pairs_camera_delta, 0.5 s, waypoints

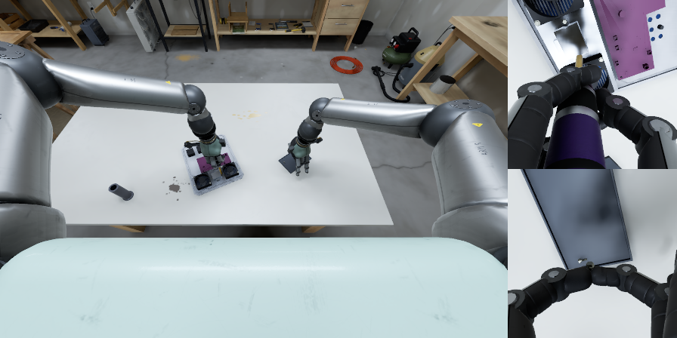R 192 -55 806, -2 36 93, 39 86 -33, 0, tips 0 -9 129, 23 84 143, 0 5 130, -23 79 145. L -156 -45 728, 3 43 90, 0 -90 43, 24, tips 0 8 144, 23 -2 147, 0 -33 146, -23 10 140. Base. Head 0 60. Camera 746, 0 -49 -87

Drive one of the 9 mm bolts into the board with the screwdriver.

R: position x=-5 y=+17 z=-15 rotation rx=-4.8 ry=+12.1 rz=+40.7 grip=+1 thumb thumb_x=+0 thumb_y=+6 thumb_z=-5 index index_x=+0 index_y=+5 index_z=-3 middle middle_x=+0 middle_y=-5 middle_z=-2 ring ring_x=+0 ring_y=+0 ring_z=+0 | L: position x=+2 y=-1 z=-1 grip=-15 thumb thumb_x=+0 thumb_y=-18 thumb_z=-9 index index_x=+0 index_y=+1 index_z=+0 middle middle_x=+0 middle_y=+27 middle_z=-9 ring ring_x=+0 ring_y=+0 ring_z=+0 | base forward=+0 left=+0 turn_left=+0.0
